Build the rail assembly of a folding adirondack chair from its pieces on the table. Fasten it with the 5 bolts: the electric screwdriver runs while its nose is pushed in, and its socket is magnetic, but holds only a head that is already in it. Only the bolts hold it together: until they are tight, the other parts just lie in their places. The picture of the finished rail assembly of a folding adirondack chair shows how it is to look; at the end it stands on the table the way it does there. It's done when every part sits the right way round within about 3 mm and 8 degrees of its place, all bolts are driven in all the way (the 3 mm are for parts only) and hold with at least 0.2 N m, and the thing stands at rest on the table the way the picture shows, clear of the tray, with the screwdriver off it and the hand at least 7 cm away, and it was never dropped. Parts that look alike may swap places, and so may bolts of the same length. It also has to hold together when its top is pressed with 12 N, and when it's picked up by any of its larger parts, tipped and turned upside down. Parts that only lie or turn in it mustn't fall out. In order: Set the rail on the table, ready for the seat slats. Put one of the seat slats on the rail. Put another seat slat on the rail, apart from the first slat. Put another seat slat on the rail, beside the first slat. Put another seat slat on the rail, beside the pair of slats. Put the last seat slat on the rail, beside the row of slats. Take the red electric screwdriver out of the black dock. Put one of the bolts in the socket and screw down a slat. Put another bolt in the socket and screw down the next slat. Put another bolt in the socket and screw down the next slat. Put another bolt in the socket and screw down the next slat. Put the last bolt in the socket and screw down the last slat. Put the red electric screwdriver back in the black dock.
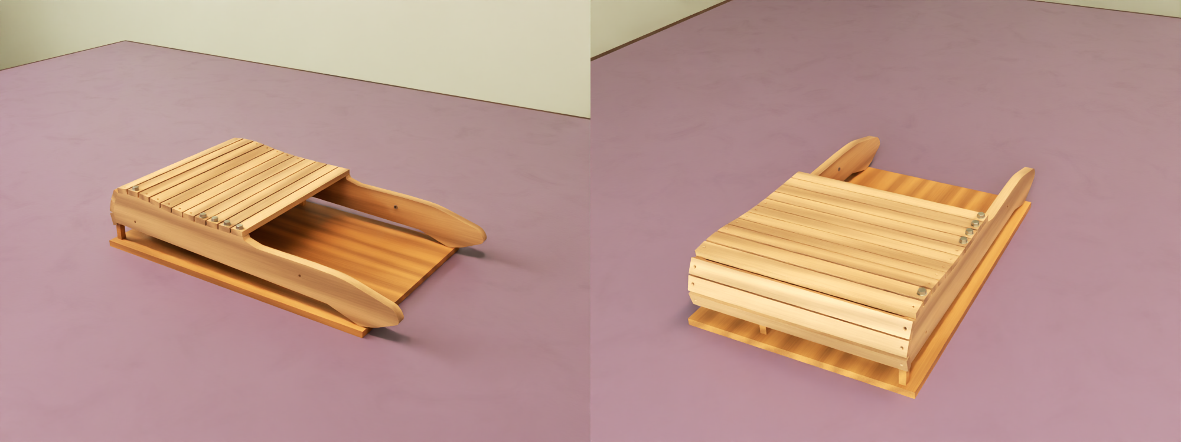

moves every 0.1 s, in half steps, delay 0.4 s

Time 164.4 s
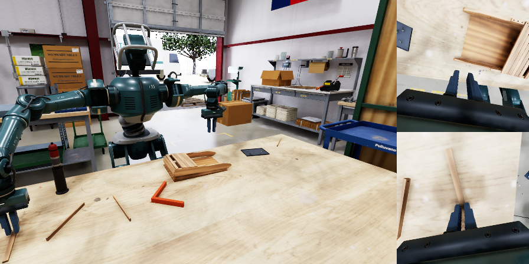C517 R356627379498600502413499451008e338540447 L519586529505600499409504458018e539535600

Re497510501
hold
R500500500502500501500
hold
R503502499
R500504500
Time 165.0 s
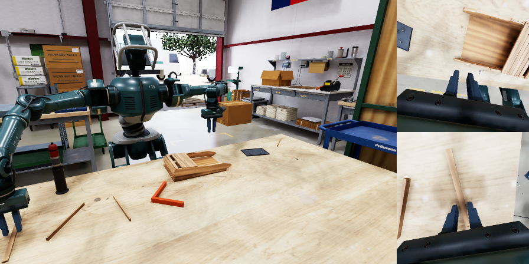C517 R356627379498600502413499451021e338540447 L519586529505600499409504458018e538535600

R500506500
R500508500
R500510500
R500510500
R501508498
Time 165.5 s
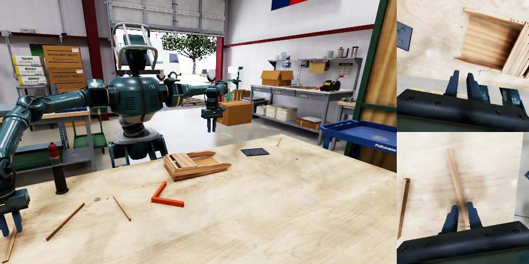C517 R356627379497600502413499451021e338541447 L519586529505600499409504458018e539535600

R503506499
R500500500
hold
R500500500
hold
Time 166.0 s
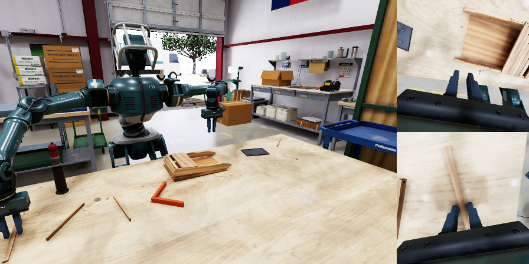C517 R356629379497600502413499451021e339542447 L519586529505600499409504458018e538535600

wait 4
R500498500
R500496500
R500496500
hold
R500500500500500500497
hold
